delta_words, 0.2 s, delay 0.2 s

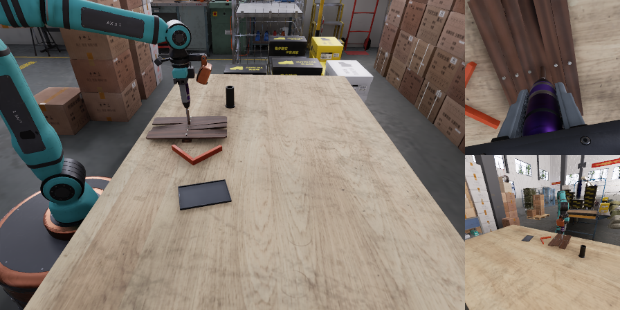R -187 430 994, 1 100 1, -1 -1 100, 33. Base. Camera 572, -1 58 82, 100 1 0

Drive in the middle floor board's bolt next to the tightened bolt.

R left 1 down 9 tipleft 1 close 33 B500500500
